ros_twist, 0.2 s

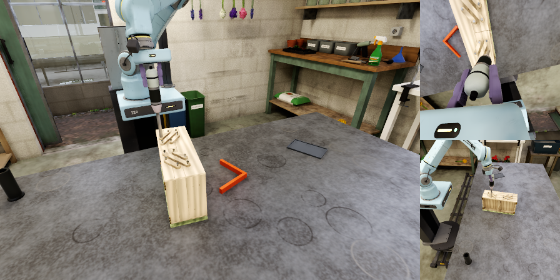R 604 -22 361, 27 -2 -96, -12 -99 -1, 33. Base. Camera 1273 -111 521, -81 34 -48, 40 92 -2

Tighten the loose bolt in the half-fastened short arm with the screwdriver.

twist: {linear: {x: 0.000, y: 0.000, z: 0.000}, angular: {x: 0.00, y: 0.00, z: 0.00}}
gripper: {position: 0.020}
cmd_vel: {linear: {x: 0.000, y: 0.000}, angular: {z: 0.00}}
